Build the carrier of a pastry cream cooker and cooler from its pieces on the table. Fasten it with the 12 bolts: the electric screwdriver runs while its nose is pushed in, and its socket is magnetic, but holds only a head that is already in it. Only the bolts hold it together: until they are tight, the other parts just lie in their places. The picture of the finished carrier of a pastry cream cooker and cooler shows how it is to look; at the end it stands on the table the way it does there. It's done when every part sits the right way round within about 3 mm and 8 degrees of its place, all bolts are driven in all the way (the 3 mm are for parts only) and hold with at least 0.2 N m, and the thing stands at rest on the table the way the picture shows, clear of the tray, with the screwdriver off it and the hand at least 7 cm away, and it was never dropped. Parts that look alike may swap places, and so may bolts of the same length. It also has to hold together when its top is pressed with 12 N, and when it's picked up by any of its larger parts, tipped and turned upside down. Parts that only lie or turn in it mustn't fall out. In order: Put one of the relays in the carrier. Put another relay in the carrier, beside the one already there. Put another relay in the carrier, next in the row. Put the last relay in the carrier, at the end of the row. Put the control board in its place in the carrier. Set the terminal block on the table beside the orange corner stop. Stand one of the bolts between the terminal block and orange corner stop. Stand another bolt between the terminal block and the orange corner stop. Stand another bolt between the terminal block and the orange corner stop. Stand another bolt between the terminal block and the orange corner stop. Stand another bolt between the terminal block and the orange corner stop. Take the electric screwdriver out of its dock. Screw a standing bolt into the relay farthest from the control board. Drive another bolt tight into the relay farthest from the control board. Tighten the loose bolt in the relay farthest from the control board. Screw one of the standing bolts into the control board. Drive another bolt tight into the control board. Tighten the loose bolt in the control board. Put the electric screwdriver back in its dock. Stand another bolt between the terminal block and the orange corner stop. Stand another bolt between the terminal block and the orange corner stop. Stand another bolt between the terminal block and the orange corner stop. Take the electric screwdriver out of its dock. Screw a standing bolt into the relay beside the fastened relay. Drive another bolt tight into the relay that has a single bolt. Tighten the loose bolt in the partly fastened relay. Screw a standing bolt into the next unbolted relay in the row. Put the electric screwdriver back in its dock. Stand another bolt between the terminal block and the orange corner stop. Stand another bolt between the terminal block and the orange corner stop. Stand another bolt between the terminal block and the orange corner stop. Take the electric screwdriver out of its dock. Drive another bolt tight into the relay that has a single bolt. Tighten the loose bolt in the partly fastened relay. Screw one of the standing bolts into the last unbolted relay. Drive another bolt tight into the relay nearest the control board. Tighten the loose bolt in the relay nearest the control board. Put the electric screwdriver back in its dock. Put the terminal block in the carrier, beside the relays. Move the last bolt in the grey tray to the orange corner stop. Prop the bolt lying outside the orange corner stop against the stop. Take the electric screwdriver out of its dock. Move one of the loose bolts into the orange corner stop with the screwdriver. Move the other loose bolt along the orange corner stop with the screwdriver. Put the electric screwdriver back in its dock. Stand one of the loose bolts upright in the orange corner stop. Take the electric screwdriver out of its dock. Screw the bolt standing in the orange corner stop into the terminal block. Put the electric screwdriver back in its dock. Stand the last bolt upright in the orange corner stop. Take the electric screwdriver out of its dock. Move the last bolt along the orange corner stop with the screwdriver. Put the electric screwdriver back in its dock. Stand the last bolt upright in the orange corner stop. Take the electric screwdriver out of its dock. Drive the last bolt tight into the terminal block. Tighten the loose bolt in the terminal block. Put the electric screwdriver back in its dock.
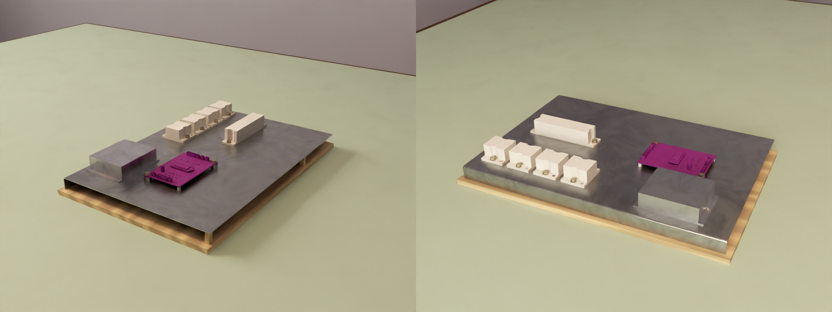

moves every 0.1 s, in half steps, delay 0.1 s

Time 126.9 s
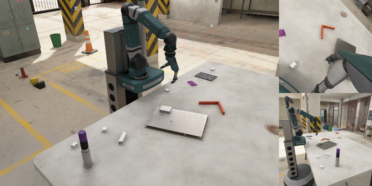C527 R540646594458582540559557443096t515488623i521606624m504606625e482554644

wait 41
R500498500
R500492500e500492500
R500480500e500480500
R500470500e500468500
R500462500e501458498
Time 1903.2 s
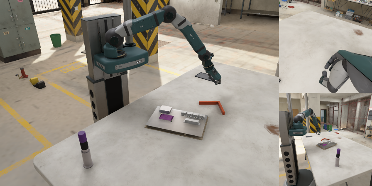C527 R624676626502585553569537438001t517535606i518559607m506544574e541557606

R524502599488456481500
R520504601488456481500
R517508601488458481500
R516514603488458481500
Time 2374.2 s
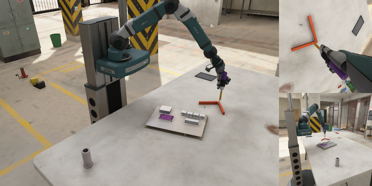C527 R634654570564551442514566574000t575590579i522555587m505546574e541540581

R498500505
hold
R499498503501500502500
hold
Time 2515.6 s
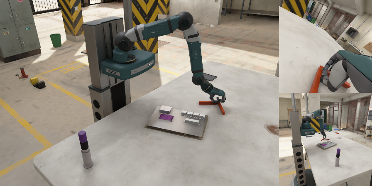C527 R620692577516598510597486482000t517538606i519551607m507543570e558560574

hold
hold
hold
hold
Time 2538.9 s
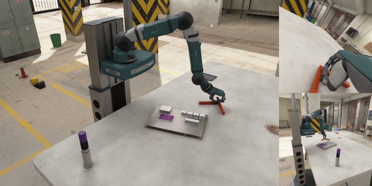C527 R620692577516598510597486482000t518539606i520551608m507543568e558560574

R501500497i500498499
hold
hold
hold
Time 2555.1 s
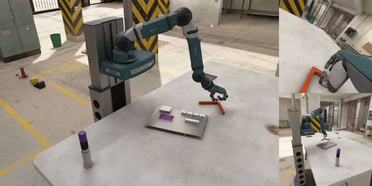C527 R620686572516598509597486481003t517534606i518561608m506543574e556554571

hold
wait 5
R500498500
R500476500
R499448498498498501500
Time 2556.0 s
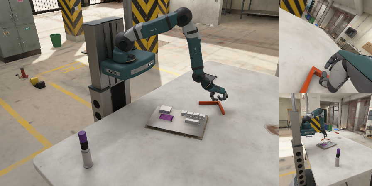C527 R620685572516598509597486481003t517534606i518561608m506543574e556553571

R500430500
R501428502
R501440502
R498456501
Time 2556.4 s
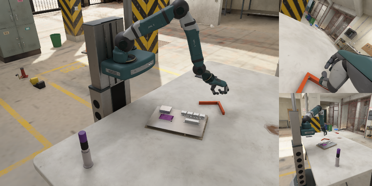C527 R620671572516598508597486482003t517534606i518561608m506543574e549541572

R498476499
hold
hold
hold
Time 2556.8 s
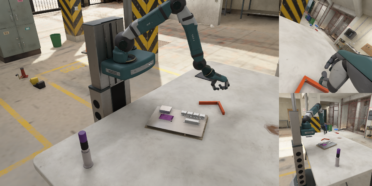C527 R619666572516598508597486482003t517534606i518561608m506543574e548538572

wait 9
Rt500497503i499505503m500501502
Rt500483513i498520508m499507517
Rt499455515i498545508m498534538
Rt498441502i499558498m498564537
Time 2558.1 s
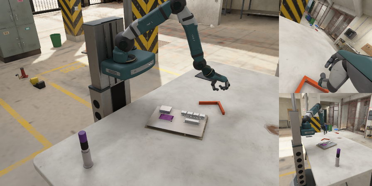C527 R619666572516598508597486482019t517525614i517572614m505546584e548538572

Rt496449490i503543494m499577518
Rt498470486i503524491m500555500
Rt500487489i504512494m500527493
Ri503507496m500512494
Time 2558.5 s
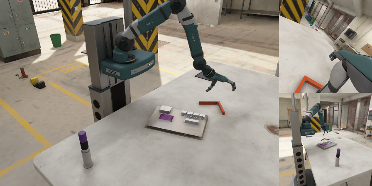C527 R619666572516598508597486482096t515466609i519626609m504624611e548538572

Rm500506497
Rt500499499
hold
hold
R497498490498500499500
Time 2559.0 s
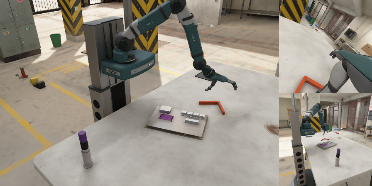C527 R619666572516598508597486482096t515464606i521630607m504630608e548538572

R490494465494500500500
R485492438487500499500
R479490417482498501500
R474488405478498502500
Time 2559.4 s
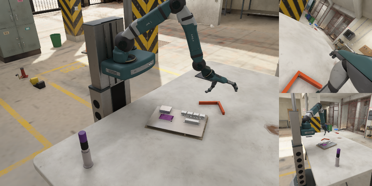C527 R617665560516599499597484484096t515464606i521630607m504630608e546536566

R469486401478498502500
R464486400478500504500
R462484400478500504500
R457486402478500504500
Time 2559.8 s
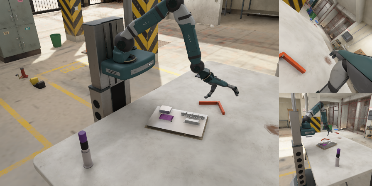C527 R609662539514598483598484487096t515464606i521630607m504630608e541533557

R453488403479502506500
R451492404481502507500
R449494406481502507500
R442492410481504507500
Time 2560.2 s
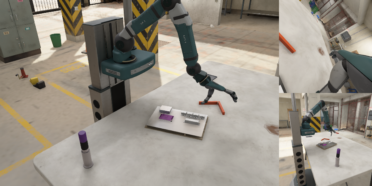C527 R600660521510595471598486488096t515464606i521630607m504630608e537531551

R435490416481504507500
R433492421483504507500
R429494422484504509500
R426494421484504511500
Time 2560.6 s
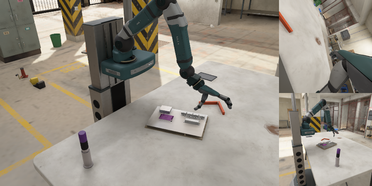C527 R585658501503590457599490487096t515464606i521630607m504630608e529529541

R423494424484506511500
R422492426484506511500
R416492430483506513500
R414492435485506512500
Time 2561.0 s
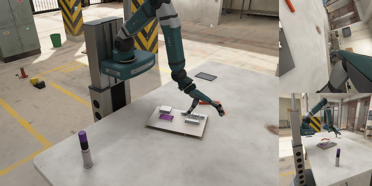C527 R568656485494584446599497484096t515464606i521630607m504630608e522527534

R411492439485506512500
R409494442485506514500
R408494444485506514500
R407492449487506514500
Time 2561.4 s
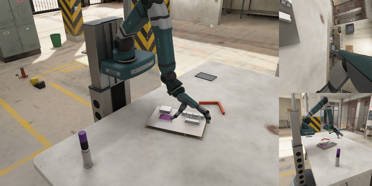C527 R549654473484577438598504480096t515464606i521630607m504630608e513525528

R406494451488506516500
R402496454488506518500
R401496457488506518500
R402494459488508518500
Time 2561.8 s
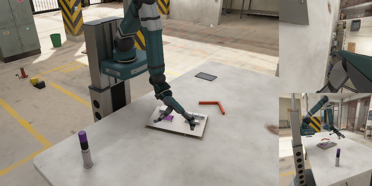C527 R531653464474570433596513476096t515464606i521630607m504630608e507525525

R398492462490508517500
R397490466491508519500
R398490468491506521500
R396490470491506521500
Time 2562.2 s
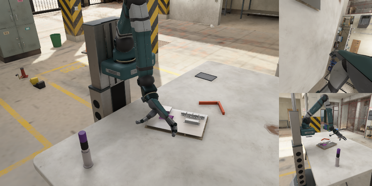C527 R507651456460559430592525469096t515464606i521630607m504630608e494524521

R396492475491506521500
R393494482494506522500
R390496491494506522500
R389500497494506524500
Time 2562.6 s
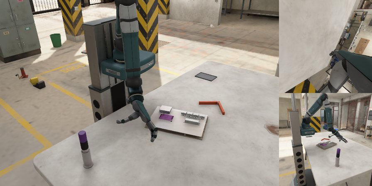C527 R487649452450549429586537464096t515464606i521630607m504630608e487524519

R391504505496506524500
R393508511499506525500
R392510515499506525500
R396512520499506525500
